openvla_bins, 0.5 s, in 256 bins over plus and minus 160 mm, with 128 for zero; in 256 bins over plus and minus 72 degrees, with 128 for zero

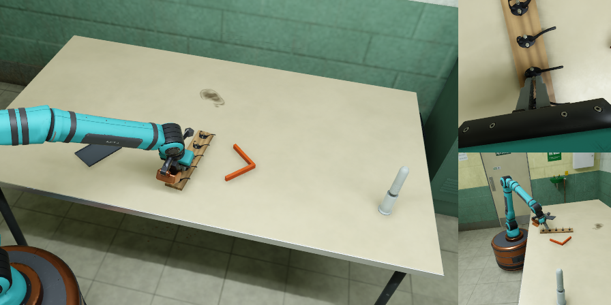R -171 51 1576, 7 42 90, 94 28 -20, 7. Base. Camera 1199, 5 -71 -71

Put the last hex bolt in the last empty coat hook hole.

127 132 133 128 128 128 17 128 128 128
